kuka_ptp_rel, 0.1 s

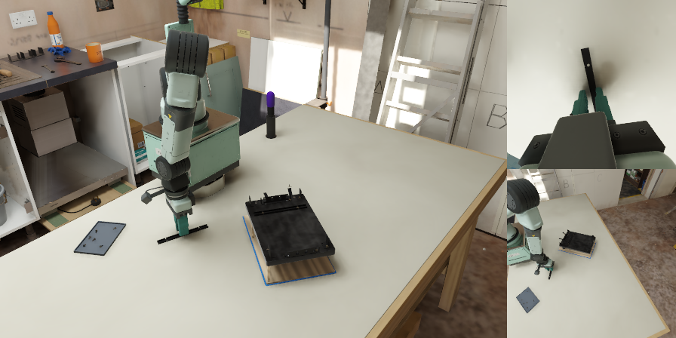R joints 32 55 -16 141 -41 -20 -72, 180 -229 21, 0 0 -100, 94 -35 0, 18. Camera 1074 -875 838, -59 64 -50, 75 66 -3

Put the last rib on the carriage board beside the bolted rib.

PTP_REL {A1 0.59, A2 0.10, A3 0.24, A4 -0.44, A5 -0.46, A6 0.34, A7 0.09}
GRIP(22.1)
